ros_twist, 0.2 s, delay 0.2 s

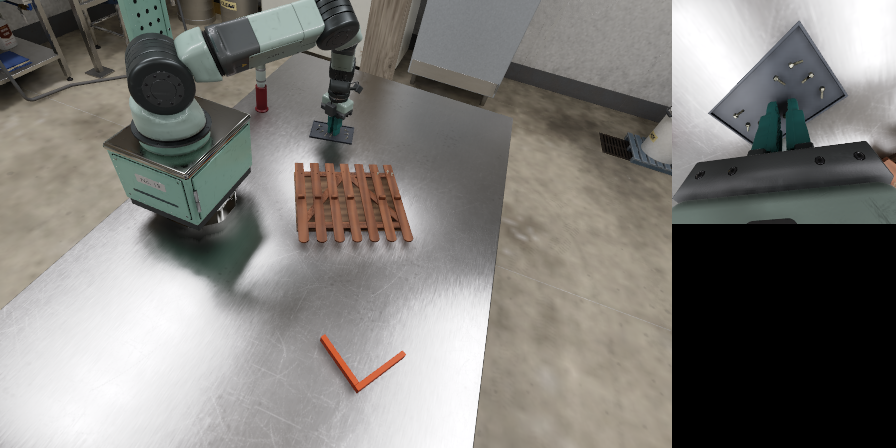R 208 474 22, 0 0 -100, 96 -27 0, 12. Camera 527 -560 773, -16 64 -75, 92 37 12

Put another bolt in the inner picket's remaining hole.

twist: {linear: {x: 0.000, y: 0.000, z: -0.012}, angular: {x: 0.00, y: 0.00, z: 0.00}}
gripper: {position: 0.012}
